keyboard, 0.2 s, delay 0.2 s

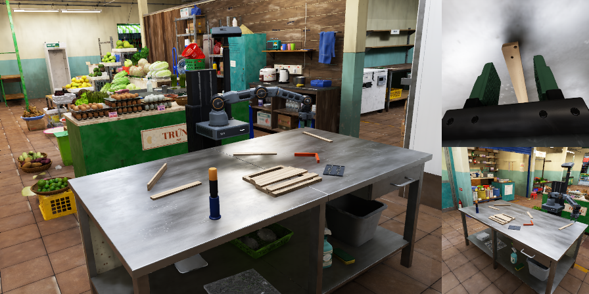R 602 596 2531, -1 100 -1, 92 1 40, 48. Base. Camera 1415, -1 28 96, 100 4 0

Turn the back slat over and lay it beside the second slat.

-
